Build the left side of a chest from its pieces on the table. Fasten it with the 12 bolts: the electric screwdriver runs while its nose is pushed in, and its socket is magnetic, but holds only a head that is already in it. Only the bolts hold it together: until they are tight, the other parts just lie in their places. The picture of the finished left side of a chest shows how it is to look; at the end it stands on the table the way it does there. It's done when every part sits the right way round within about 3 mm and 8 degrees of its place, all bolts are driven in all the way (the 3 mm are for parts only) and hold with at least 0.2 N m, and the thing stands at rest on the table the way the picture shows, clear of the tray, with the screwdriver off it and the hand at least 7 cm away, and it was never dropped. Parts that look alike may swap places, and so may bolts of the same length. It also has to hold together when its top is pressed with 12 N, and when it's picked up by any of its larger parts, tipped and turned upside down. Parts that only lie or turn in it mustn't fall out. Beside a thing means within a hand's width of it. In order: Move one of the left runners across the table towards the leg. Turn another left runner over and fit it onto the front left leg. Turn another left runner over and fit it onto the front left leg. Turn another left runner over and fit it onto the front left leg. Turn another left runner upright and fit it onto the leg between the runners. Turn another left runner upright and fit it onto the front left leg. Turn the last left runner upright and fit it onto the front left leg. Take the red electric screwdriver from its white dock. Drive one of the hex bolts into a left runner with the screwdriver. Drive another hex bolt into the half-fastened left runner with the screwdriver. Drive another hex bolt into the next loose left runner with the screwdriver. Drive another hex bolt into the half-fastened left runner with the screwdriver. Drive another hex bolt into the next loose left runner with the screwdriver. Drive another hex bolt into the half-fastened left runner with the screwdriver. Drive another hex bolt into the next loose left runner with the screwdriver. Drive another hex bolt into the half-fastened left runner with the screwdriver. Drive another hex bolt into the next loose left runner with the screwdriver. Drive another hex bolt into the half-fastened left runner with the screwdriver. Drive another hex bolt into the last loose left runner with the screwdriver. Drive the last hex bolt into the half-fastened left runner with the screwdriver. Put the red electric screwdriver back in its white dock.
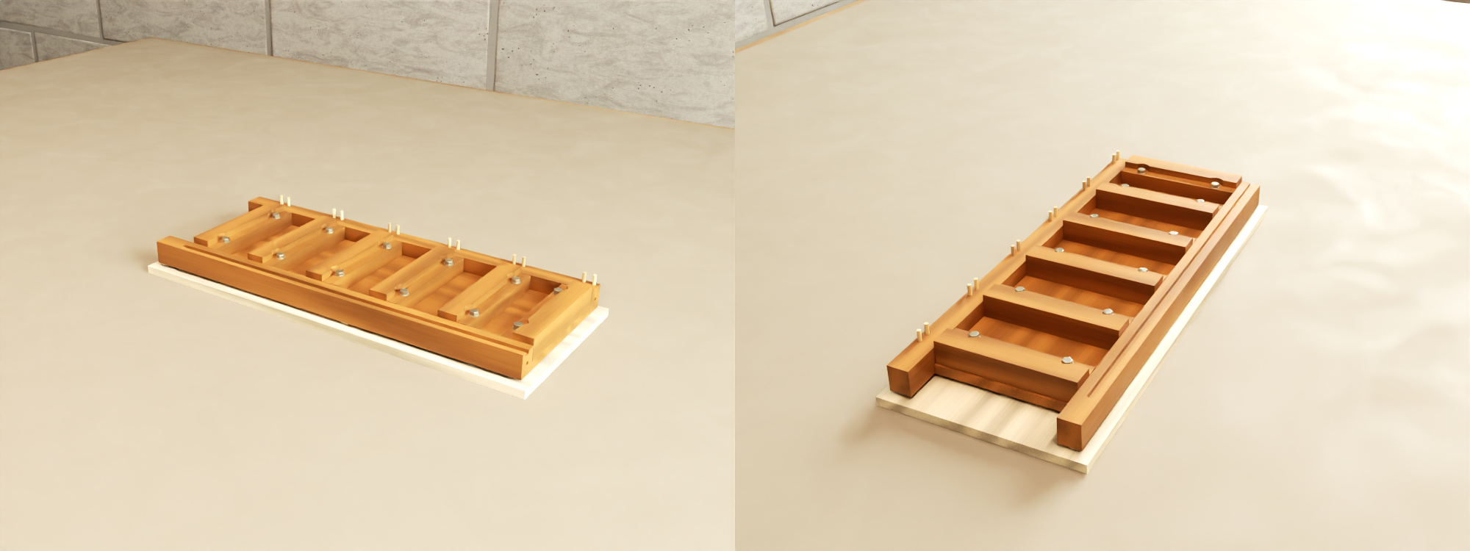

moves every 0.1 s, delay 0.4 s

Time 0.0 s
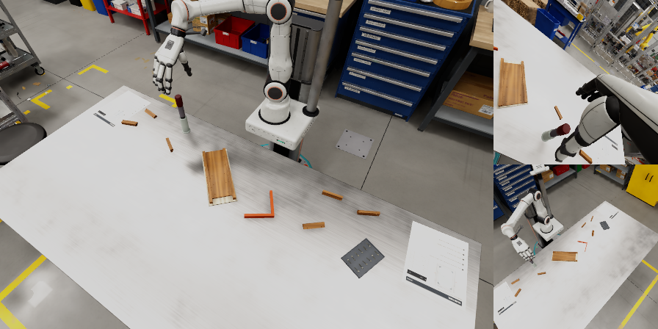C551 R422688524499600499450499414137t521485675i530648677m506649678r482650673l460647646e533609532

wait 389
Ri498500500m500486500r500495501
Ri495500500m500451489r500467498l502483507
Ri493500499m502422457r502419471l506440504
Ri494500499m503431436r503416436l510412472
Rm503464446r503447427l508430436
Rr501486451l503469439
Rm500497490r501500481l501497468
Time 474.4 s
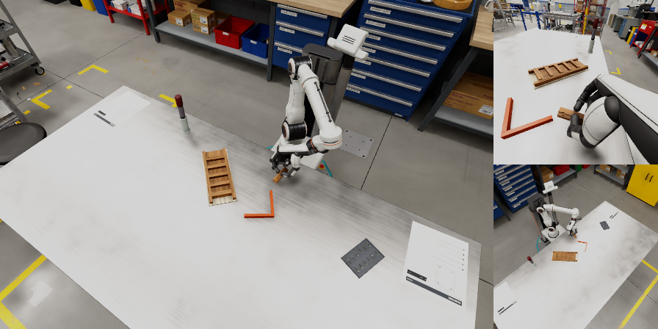C551 R538755441470588463424501565000t525551655i526581657m510564591r485560581l469559574e564683548

R456499525501511502500
R455499524500511502500
R454498522500511501500
R452497522501512501500
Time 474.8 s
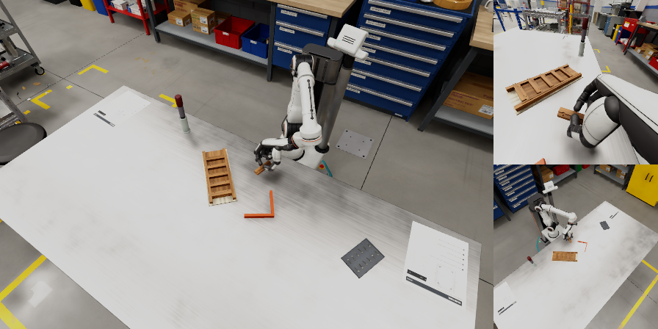C551 R517755451465588468434501575000t525551655i526581657m510564591r485560581l469559574e568684554

R453498523501512501500
R454498525501511502500
R455497525501511502500
R457498524501512501500
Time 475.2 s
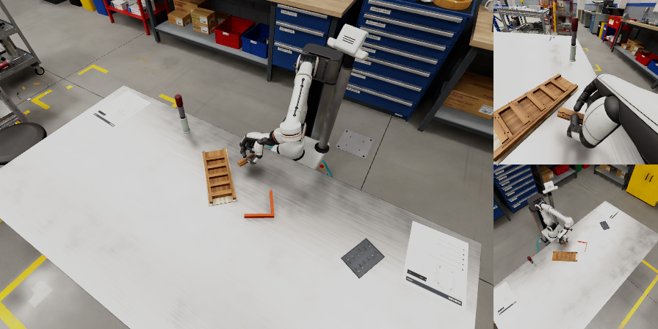C551 R497755463461588474446501584000t525551655i526581657m510564591r485560581l469559574e574684553

R459498523501511501500i500497499
R462500521501510502500
R470503516501508502500
R479507511501506501500i501496498
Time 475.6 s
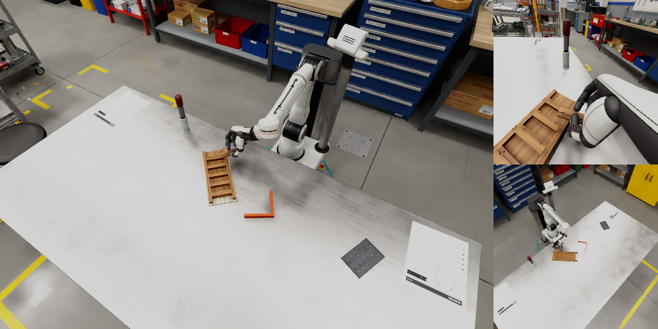C551 R477754474458589481461501592000t525551655i526581656m510564591r485560581l469559574e577683545

R488511507501504501500
R494512503
R498509500
R500505500
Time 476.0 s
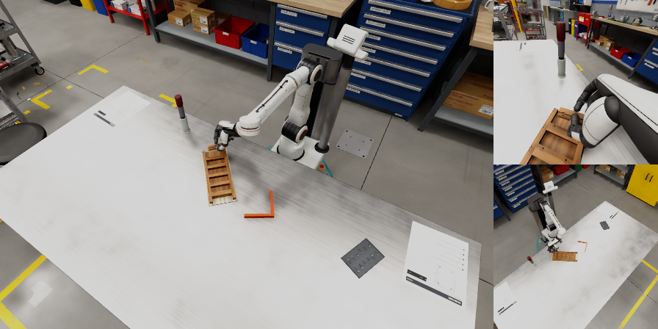C551 R461754484456589488474500597000t525551655i526581657m510564591r485560581l469559574e573682536

R501502500
hold
R500500500
hold
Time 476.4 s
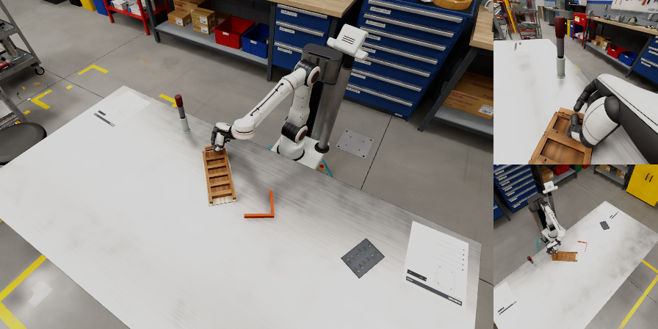C551 R458759486455589490478499597000t525551655i526581657m510564591r485560581l469559574e570681534

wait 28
R500500500
R501504500499500501500
R501508500499501501500
R501509500
R499507500
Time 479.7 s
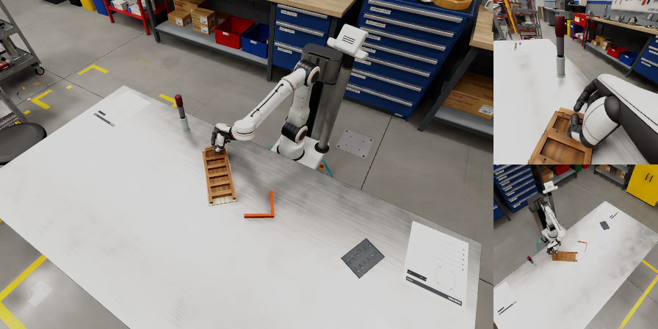C551 R458760485455589490477499597000t525551655i526581657m510564591r485560581l469559574e570681534

R498504499
R498502499
R499502500500500502500
R501502501499500504500
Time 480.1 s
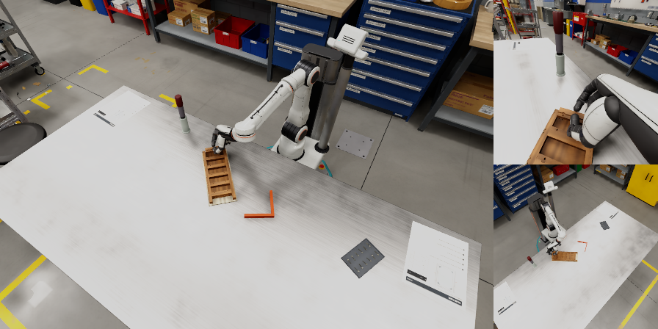C551 R458763485454588490478500598000t525551655i526581657m510564591r485560581l469559574e570681533

R501503501499500504500
R501504501
R501504501
R501503500
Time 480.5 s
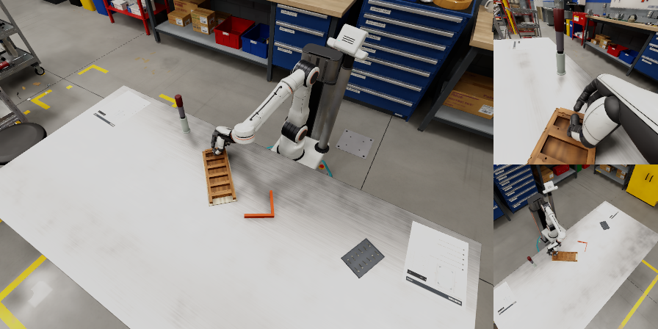C551 R457764485453588490478500598000t525551655i526581657m510564591r485560581l469559574e569681533

R500502500
hold
hold
hold
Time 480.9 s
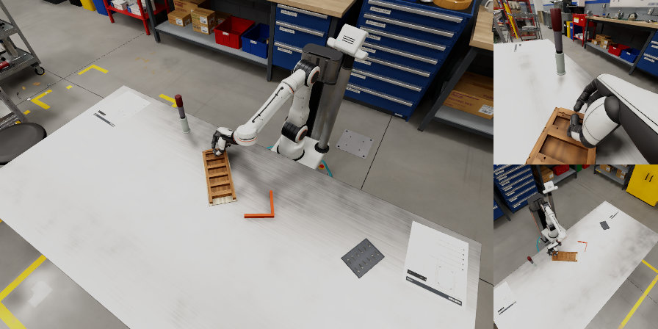C551 R457766485449586489478500598000t525551655i526581657m510564591r485560581l469559574e570681533

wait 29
Rt500502499i500498499
Rt500501500i500499500
R500500500t500499500i500501500
Rt500498500i500502500
hold
Rt500498500
Rt500498500i500501500
hold
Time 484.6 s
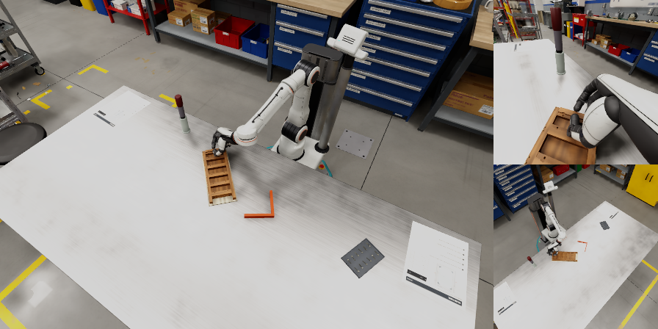C551 R457766485450586489478500598000t525551654i526581657m510564591r485560581l469559574e570681533

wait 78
R500499500
R500493500
R500486500t500501500i500501500m500499503r500499502l500499502
R500480500m500499508l501498505
R500478500m499498510r500498509l500499505
